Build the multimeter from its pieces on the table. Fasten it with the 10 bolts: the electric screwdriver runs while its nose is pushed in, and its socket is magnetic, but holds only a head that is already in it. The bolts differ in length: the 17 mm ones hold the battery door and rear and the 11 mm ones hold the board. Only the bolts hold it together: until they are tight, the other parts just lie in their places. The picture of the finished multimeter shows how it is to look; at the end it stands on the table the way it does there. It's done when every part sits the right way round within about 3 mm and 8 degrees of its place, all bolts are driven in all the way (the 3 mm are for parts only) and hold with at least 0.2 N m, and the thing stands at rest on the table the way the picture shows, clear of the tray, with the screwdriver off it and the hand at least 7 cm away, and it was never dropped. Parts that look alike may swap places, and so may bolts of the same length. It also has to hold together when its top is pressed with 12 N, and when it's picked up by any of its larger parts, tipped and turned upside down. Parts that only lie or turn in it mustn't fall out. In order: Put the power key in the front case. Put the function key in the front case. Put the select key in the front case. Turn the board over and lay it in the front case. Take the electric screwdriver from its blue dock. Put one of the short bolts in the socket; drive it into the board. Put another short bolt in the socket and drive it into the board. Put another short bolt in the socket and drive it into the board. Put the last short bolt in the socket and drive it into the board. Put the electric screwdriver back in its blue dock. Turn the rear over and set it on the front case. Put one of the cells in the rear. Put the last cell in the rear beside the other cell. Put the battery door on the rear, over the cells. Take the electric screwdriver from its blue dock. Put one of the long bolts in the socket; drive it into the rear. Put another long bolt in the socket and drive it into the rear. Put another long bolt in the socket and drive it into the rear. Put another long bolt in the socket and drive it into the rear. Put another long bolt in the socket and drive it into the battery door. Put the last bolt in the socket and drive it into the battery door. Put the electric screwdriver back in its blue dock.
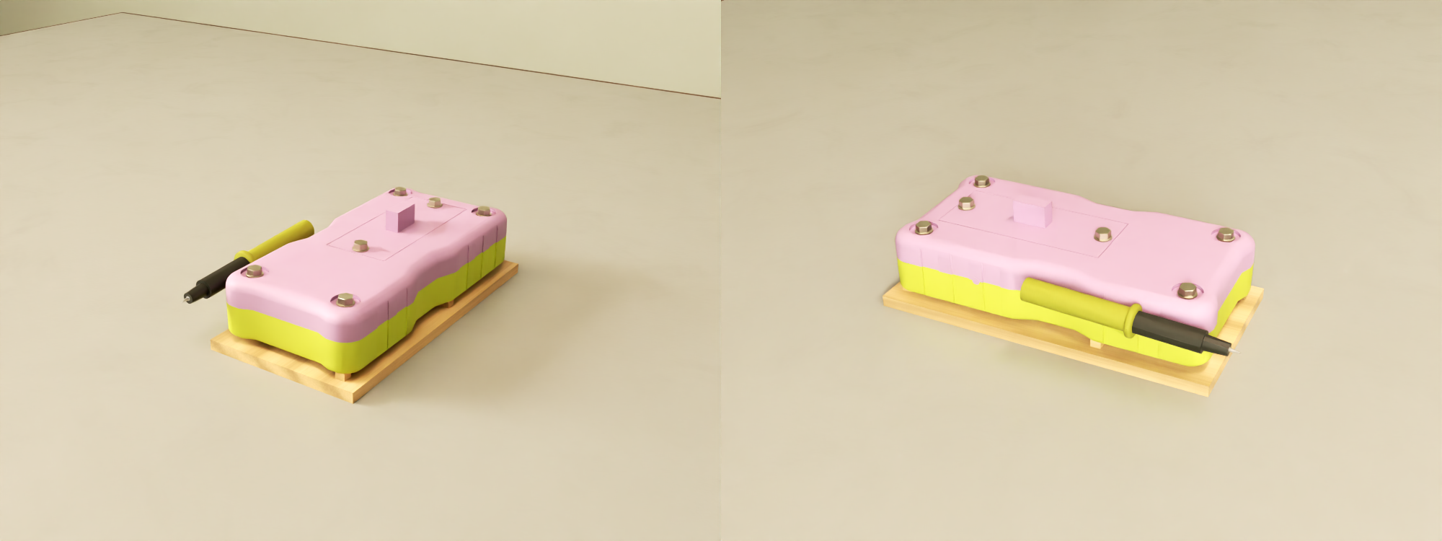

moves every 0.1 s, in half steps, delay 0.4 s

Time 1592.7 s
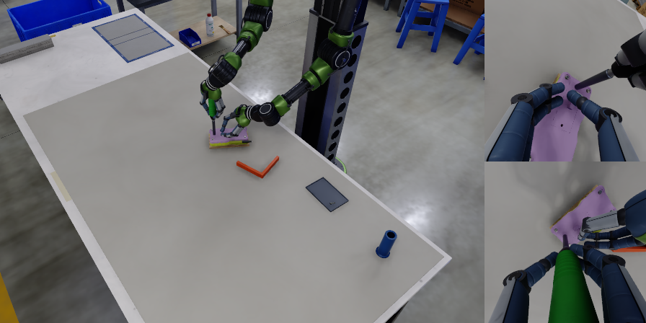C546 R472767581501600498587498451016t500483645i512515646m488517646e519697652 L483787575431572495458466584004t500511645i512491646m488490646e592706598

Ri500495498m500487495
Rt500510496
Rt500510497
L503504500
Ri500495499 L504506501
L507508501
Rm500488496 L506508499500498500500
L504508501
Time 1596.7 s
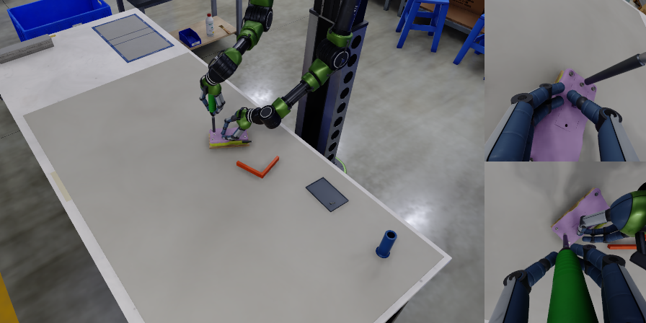C546 R472761581501600498587498451017t500483646i512516647m488517646e520697653 L484791575431572494457466584004t500511645i512491646m488489647e592706597

Lm500506498
hold
L500498500
hold
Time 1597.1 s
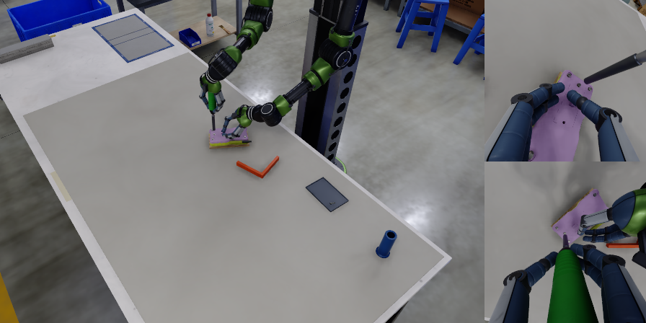C546 R472759581501600498587498451017t500483646i512516647m488517646e520697653 L485788575431572494457466584007t500511645i512491646m488485648e594706599

hold
hold
hold
hold
hold
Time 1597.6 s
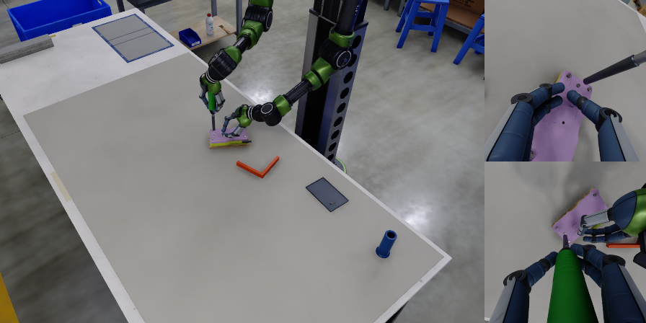C546 R472759581501600498587498451017t500483646i512516647m488517646e520697653 L485787575431572494457466584004t500511645i512491646m488489647e594706599

hold
hold
hold
hold
hold
hold
hold
hold
hold
hold
hold
hold
hold
hold
hold
Rm500488496
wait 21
R502492501 L500494503
R502486501i500494498 L499484502
R502476501 L500468503
R500464503 L502446501
R500460503 L505436504
R499462504 L505442504
R500474503 L505460504
hold
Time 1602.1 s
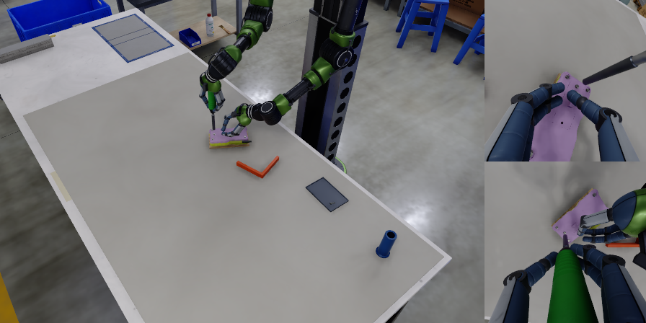C546 R472757581501600498587498451017t500483646i512516647m488517646e520697653 L484784574431572494457466584004t500511645i512491646m488489647e597707600

Rt500511496
Rm500489496
R500496503
hold
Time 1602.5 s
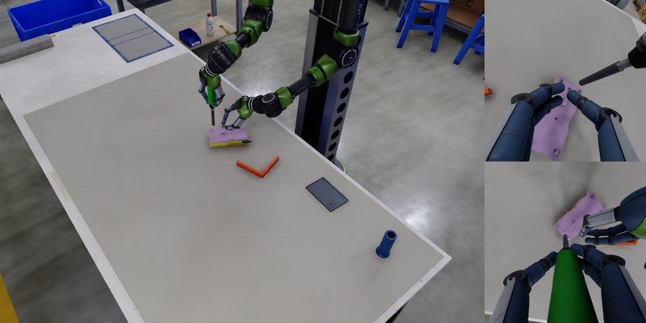C546 R471752582501600498587498451017t500483646i512516647m488517646e520697653 L485775575431572494457466584004t500511645i512491646m488489647e600707602

hold
R502498501
R502508501e500510497 L500508503e497510498
R502522501e498524499 L500524503e497526498
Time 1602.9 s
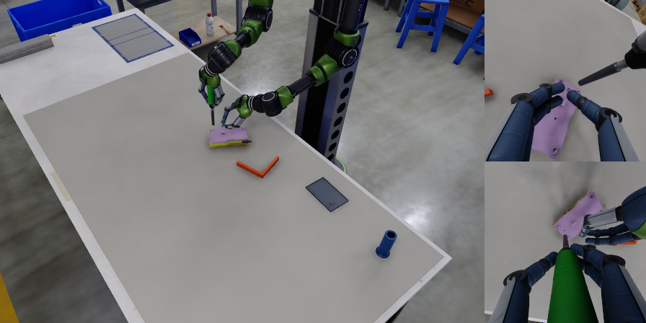C546 R471751581501600498587498451017t500483646i512516647m488517646e520697653 L485775575431572494457466584004t500511645i512491646m488489647e600707602

R502534501e498538499 L502536501e497538498
R502532501e498536499 L502532501e498536499
L502518501
hold
hold
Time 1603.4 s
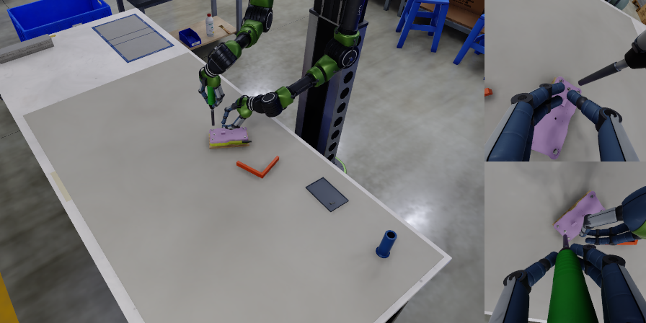C546 R471754581501600498587498451017t500483646i512516647m488517646e520701653 L485778575431572494457466584004t500511645i512491646m488489647e600710602

hold
R500498503
hold
hold
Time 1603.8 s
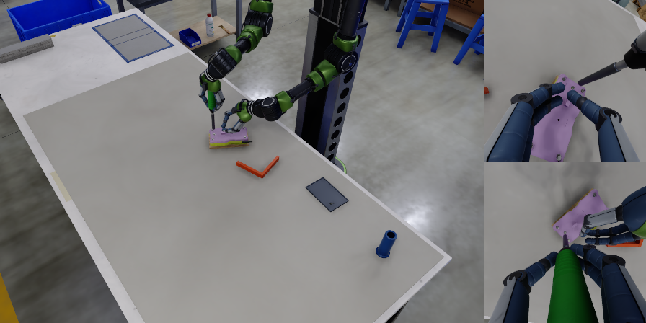C546 R471757581501600498587498451017t500483646i512516647m488517646e520703653 L485781575431572494457466584004t500511645i512491646m488489647e601713602

hold
L502500501t500502500i500497501m500499500
L512500494500500497500
L525502484501500493500i500498500
L552504467500502487500m500499500
L575508450501502483500
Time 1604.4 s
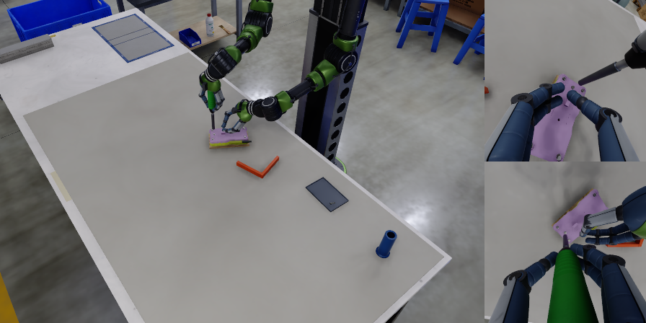C546 R471757581501600498587498451017t500483646i512516647m488517646e520703653 L485781575431572494457466584004t500511645i512491646m488489647e601713602

L592510435502502478500
L600512428501502476500
L602510428500502474500
L604508429500502474500
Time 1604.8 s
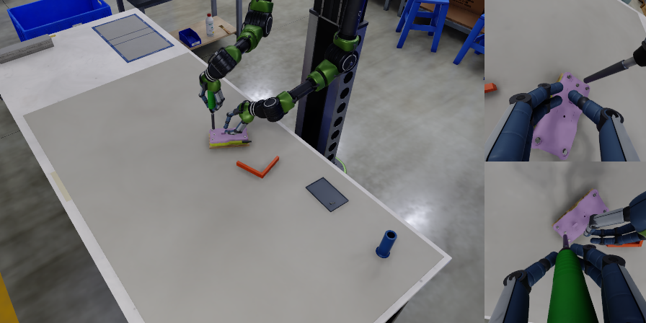C546 R471757581501600498587498451017t500483646i512516647m488517646e520703653 L490782571434575495456468584008t500513645i512488646m488488647e602713603

L603506431500502474500
L604504429500502474500
L602504428501502473500
L601504427499502472500
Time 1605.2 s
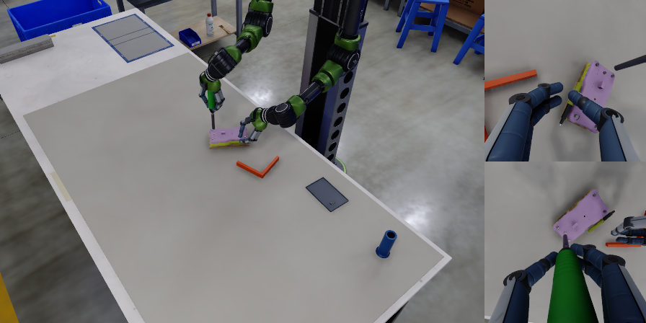C546 R471757581501600498587498451017t500483646i512516647m488517646e520703653 L508784559445583496453473584008t500513645i512488646m488488647e604713604

L599508422499502472500
L600510418498502473500
L600510421500502474500
L602510425501502473500
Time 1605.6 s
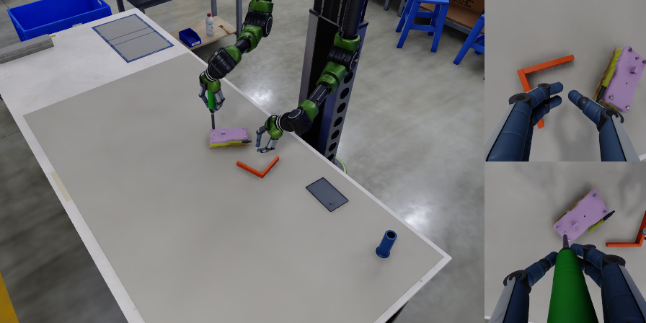C546 R471757581501600498587498451017t500483646i512516647m488517646e520703653 L526785546458591497451480585008t500513645i512488646m488488647e602713602

L602508428501502473500
L602506428501502473500
L602506428500502474500
L602506425500504474500
